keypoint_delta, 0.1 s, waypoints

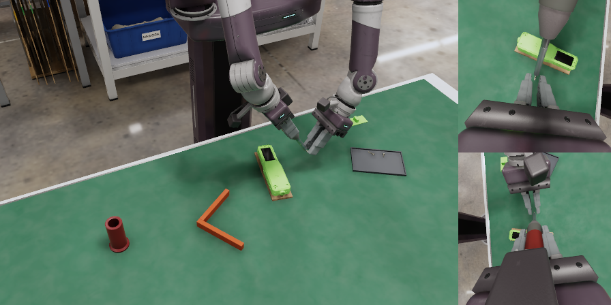R 151 728 844, 48 84 24, 47 -2 -88, 32. L 228 831 882, -49 84 -24, -44 0 90, 16. Base. Camera 1682, 1 69 72, 100 -1 0

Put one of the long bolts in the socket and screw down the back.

R500500501504500491496500509 L502498500500500500500500500 B500501500
